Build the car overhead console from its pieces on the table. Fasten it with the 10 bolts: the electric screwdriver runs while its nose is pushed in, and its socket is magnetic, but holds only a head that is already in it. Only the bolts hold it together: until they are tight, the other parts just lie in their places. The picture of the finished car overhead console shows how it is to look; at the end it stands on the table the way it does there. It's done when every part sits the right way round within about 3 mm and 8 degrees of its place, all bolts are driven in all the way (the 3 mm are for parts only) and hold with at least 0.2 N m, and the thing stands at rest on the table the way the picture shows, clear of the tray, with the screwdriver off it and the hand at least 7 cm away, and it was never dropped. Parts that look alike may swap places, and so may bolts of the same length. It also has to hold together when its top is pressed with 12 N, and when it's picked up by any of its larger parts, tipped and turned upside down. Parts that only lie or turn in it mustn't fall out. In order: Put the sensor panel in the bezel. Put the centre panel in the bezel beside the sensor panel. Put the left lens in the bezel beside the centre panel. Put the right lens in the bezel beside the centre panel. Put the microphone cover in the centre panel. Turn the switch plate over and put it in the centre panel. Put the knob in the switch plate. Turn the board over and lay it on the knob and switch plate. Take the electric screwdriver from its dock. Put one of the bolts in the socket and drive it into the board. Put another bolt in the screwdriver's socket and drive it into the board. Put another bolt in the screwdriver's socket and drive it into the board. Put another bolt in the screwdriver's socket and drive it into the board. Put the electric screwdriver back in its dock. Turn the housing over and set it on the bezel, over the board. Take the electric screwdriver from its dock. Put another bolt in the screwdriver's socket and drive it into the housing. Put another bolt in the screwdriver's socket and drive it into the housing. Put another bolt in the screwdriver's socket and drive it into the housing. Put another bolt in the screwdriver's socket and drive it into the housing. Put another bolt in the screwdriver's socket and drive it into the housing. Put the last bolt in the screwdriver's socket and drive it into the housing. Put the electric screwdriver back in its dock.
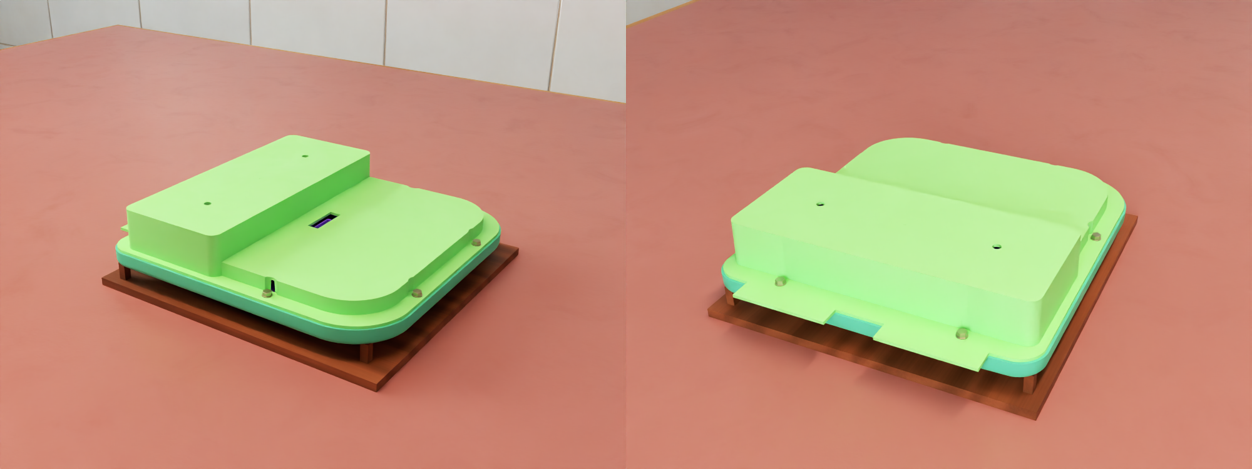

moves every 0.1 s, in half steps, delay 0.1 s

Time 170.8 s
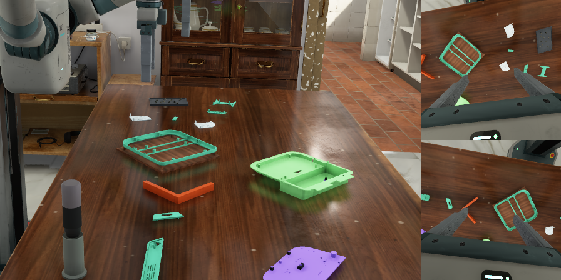C520 R463593634500600500497500600128e390522589 L483580728500600500498500600128e466537808

R499498502 L499498502
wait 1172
L497500503
R496498501
Re505492496
hold
Re509480495 Le509488502
R499500502
Re512474492 Le509484504
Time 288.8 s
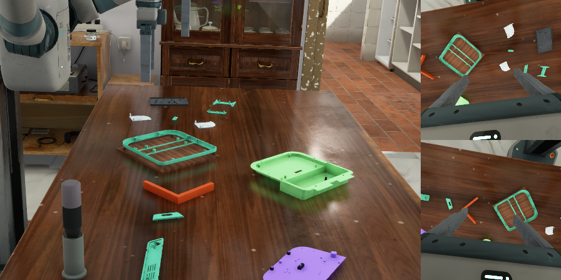C520 R462593634500600500497500600128e390521589 L483580728500600500498500600128e466536809

R497500503e512474492 Le512484505
Re514468490 Le512478505
Re516466489 L496500501e514480504
Re516466491 Le512480505
Re516466491 Le512478505
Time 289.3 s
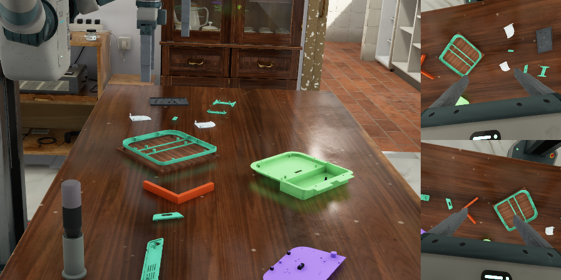C520 R462593634500600500497500600128e392515587 L483580728500600500498500600128e468532810

Re517464493 Le512478505
Re519464493 Le512478505
Re519462493 Le509478504
Re519462493 Le509478504
Re519462495 Le509478504
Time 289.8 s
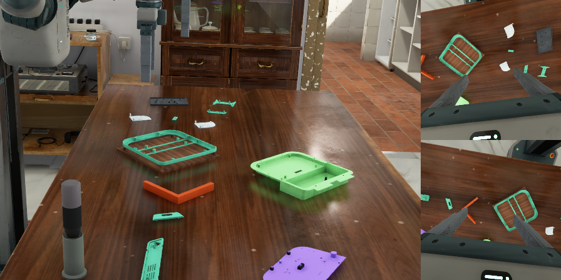C520 R462593634500600500497500600128e395508585 L483580728500600500498500600128e470527811

Re520464497
Re520464497 L499498502e509480502
Re520466497
R499496502e518468497
Re518472497
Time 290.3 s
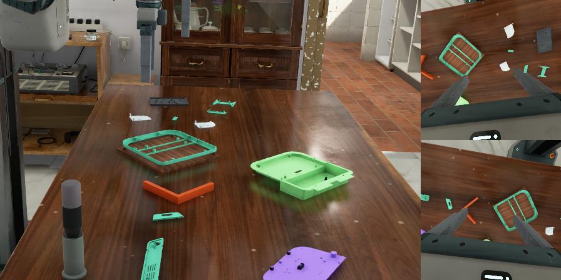C520 R462593634500600500497500600128e398500584 L483580728500600500497500600128e472522812

Re516474500
hold
Re513480501 L496496501
hold
R496494501
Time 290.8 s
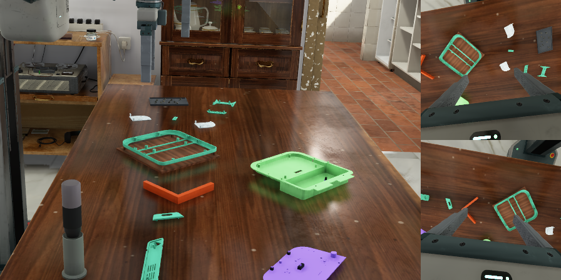C520 R463593634500600500497500600128e401495584 L483580728500600500498500600128e473519813

Re508490500
hold
R499496502 L499496502
hold
hold
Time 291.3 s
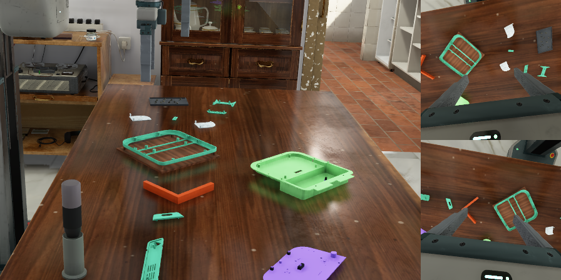C520 R462593634500600500497500600128e402493584 L483580728500600500498500600128e473518813

hold
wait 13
R496498499500502500500
R495498495500506500500
R493498490499512498500
R492496486499516498500
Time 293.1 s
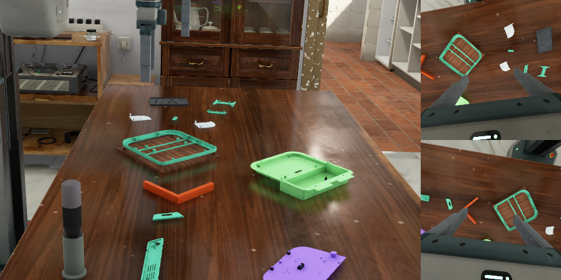C520 R462593634500600500498500600128e401494583 L483580728500600500498500600128e473518813

R489496482499520498500
R486498481500522500500
R485500477500526500500e476510490
R483500476500530500500
R482500474501534498500
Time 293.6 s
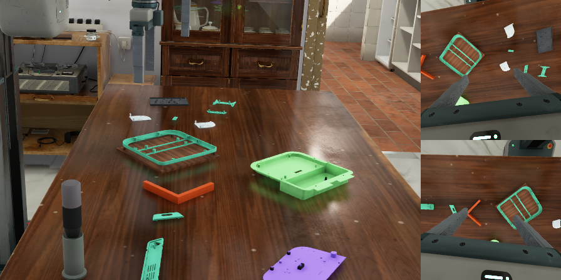C520 R461593630501600501512499599128e396496581 L483580728500600500498500600128e473518813

R480502472502536499500
R478506473502538499500
R477510475502542501500
R478512479504544501500
R476514482504546501500
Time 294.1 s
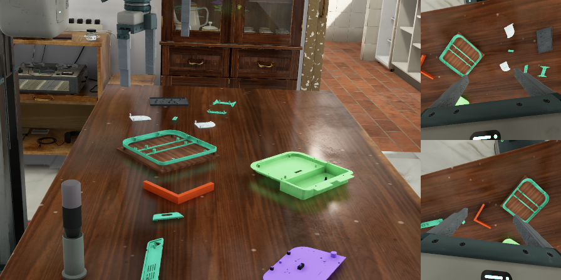C520 R457594624501600502538497593128e388502577 L483580728500600500498500600128e473518813

R477516486504546501500e469542484
R476520490505548503500e473548485
R478524496507548502500e477556484
R482526501507548504500e479562485
R483528507507548504500e486568485
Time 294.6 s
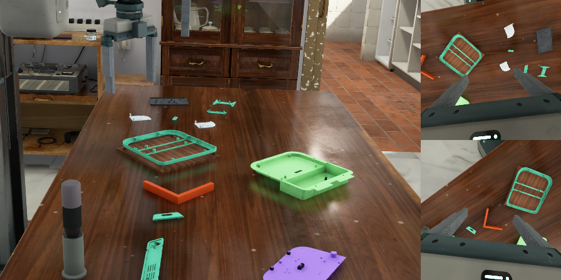C520 R453598621502600506567494574128e381511574 L483580728500600500498500600128e473518813

R487530514508548506500e492576488
R491528519508546506500e497578490
R495530526508544506500e506582492
R498530532508542508500
R503528539508542508500
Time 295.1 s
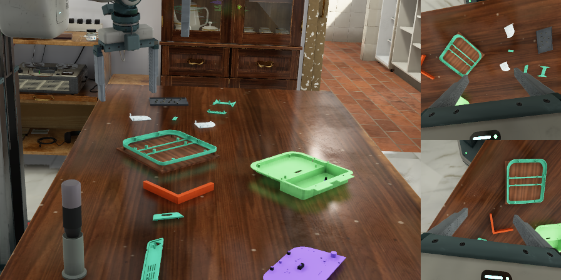C520 R451605623501599512588494547128e379524571 L483580728500600500498500600128e473518813

R506528542507540509500
R510524545504538507500e534574503
R513520548504536507500e541568505
R516516550502534508500e548558509
R517516553502534508500e555554512 L497500503
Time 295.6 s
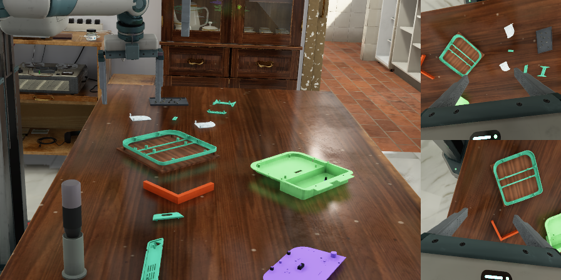C520 R452610631499599516598498520128e384538571 L483579728500600500498500600128e473517813

R521508554500532508500e562546514
R521508552498530507500
R522504550496526507500e563530518
R522502548495526505500
R523496544495524504500e565514517
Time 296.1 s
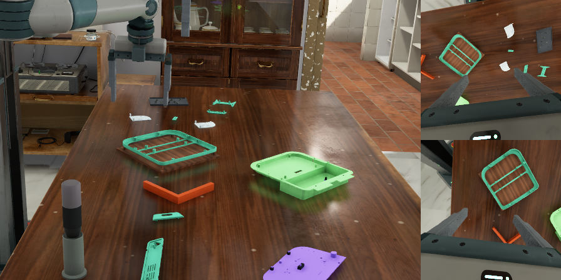C520 R457613642497599517600504497128e395548574 L483580728500600500498500600128e473517813

R522496542492522502500e563510518
R521492538492522502500e563502518
R522486535490520503500
R519490532490518501500e558496521
R518488528490516501500
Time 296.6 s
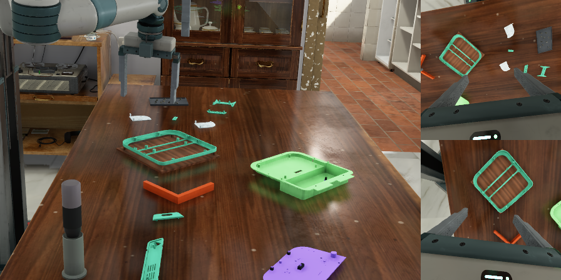C520 R461613650497599512598506481128e408550578 L483580728500600500498500600128e473518813

R517488524491516498500e549486518
R517488522491516498500
R516488518491514498500e542486515
R513486515491512498500
R510488512491510498500e531484514
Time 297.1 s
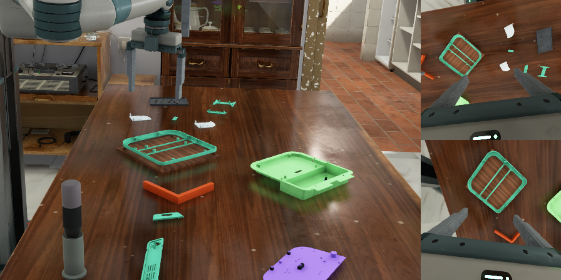C520 R465611655498600506595504469128e418548582 L483580728500600500498500600128e473518813

R508490512493508498500
R507490509495508497500
R506492507495506497500e517492508
R504494505
hold
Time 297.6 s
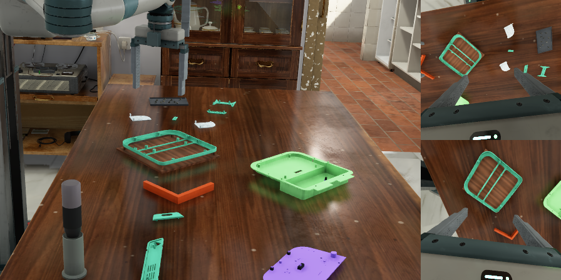C520 R468609656499600501593501463128e423546584 L483580728500600500498500600128e473518813

hold
hold
hold
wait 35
R498498499500502500483 L497500505500498500500
R496504487499514498500 L493504521500488500500
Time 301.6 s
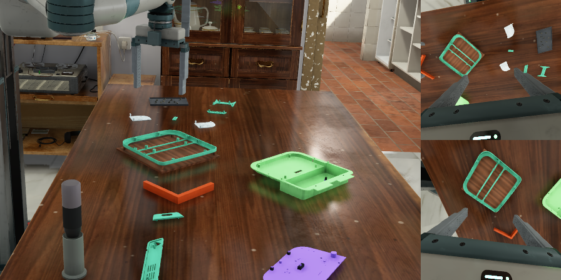C520 R468609657500600500593500462128e424545585 L483580728500600500498500600128e473517813

R494514471501530498460 L489512543500474500500
R489528447502554493462 L485520573500454500500
R486540427504574491460 L480526599500438500500
R484550407505594488469 L475532617500426500500
R483554395507604488500 L469536627500420500500
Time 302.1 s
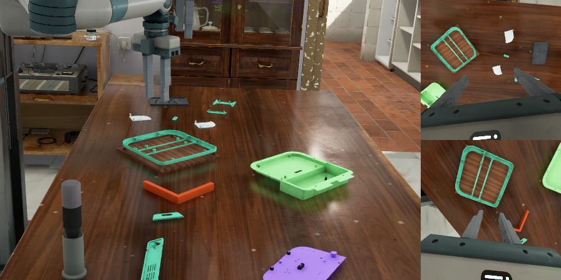C520 R467614647503600501576498435042e415546580 L480583740500600500471500596128e471519822

R482556385509610487500 L468538631500418500500
R484556382511612487500 L469538633500418500500e448518627
R486554382513612486500 L470538631500418500500
R488554383515612487500 L474540630501420502500
R488552381517612487500 L474542630501420502500
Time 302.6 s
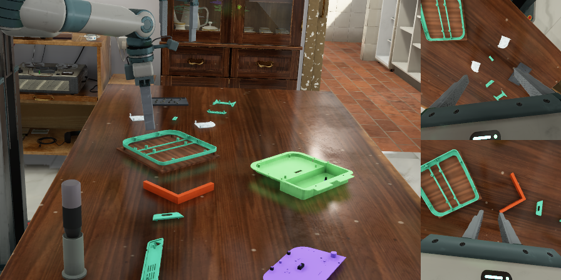C520 R464626624513599502507501400042e391541572 L474592767500600500422501563128e462523849

R488550381519610486500 L474542632501418502500
R486548382521610486500 L474540630500418500500e414522609
R484548382523610487500e445478497 L473536628500418500500
R482552383525610487500 L473534626502420499500
R484554382528608488500 L473534626501420502500
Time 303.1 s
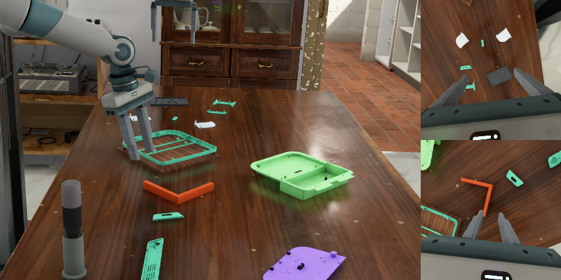C520 R462637599524597503434518427042e376534571 L469600793500600499400500509128e445528873

R485552386528602488500 L473536626501420502500e397520585
R486548396526594489500e485496500 L474538623500424500500
R487538416520576490500 L478534608502434499500e409514561
R491530438514558492500e492512500 L484526585502450499500
R496514464509534493500 L492512552502470499500e459502524
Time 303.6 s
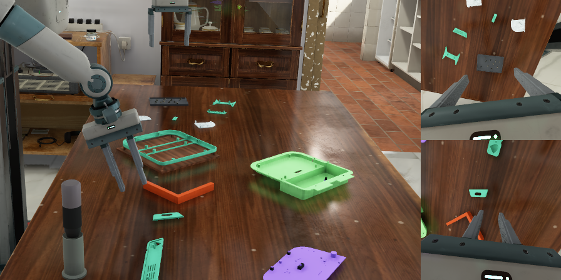C520 R460648578532595502406532488042e371532570 L464608818500600499410499457128e423534890

Re498510501
R498500494 L500500508500496500500
L499500502
hold
hold
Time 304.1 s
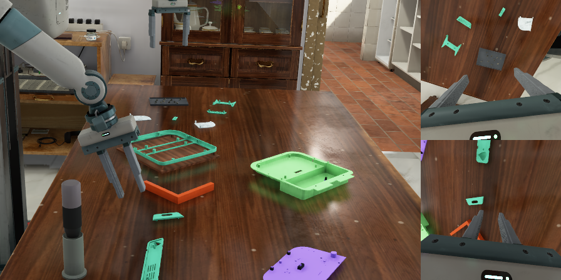C520 R460650574535594501406535499042e370533570 L464609822500600500414499448128e417535893

B500498500
B502490500
B506476500
B509462500
B511451501
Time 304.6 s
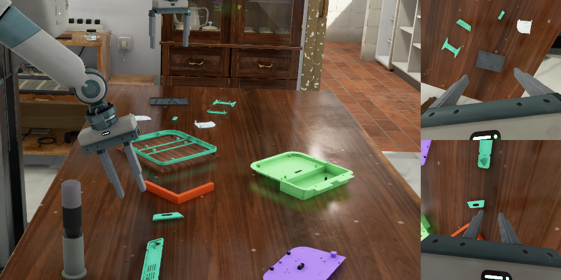C520 R461648569535594500406535499042e371533566 L465609818500600499414499448128e418535889

B513443501
B515439501
B514438500
B513442500
B512449500
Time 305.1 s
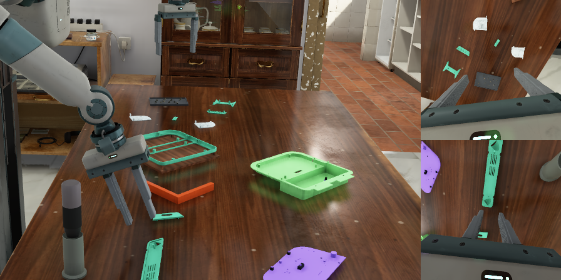C520 R470650538534594501406534499042e379533537 L473609786500600500414499448128e425535860

B510459501
B507471500
B503485500
hold
hold
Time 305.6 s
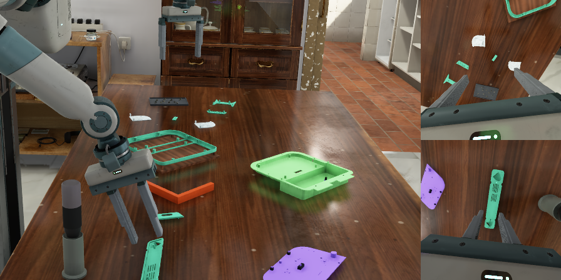C520 R474650522534594501406534499042e384533519 L477609770500600500415500448128e429535842

hold
hold
hold
hold
hold
